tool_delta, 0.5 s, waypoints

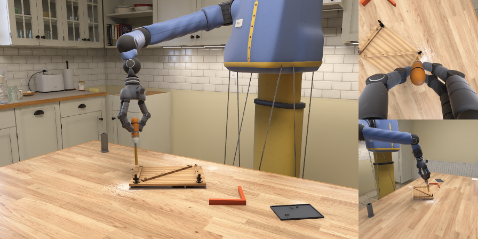R -189 285 1323, 5 95 -30, -84 -12 -53, 18, tips 0 -25 175, 15 18 177, -15 13 176. Base. Camera 523, 0 19 98, 100 0 0

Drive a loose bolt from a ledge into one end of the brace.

R479498494504495457485t500520492i500478490m500492497 B500500500
